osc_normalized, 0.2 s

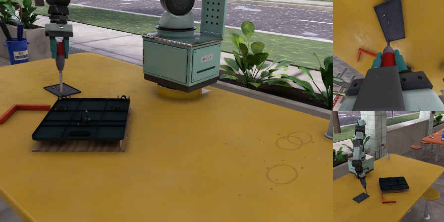R 356 -324 159, 16 15 -98, -97 18 -13, 35. Camera 1030 854 479, -69 -61 -39, -67 74 2

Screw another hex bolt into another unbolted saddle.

[-0.137, -0.120, -0.058, 0.259, -0.163, -0.230, 0.46]
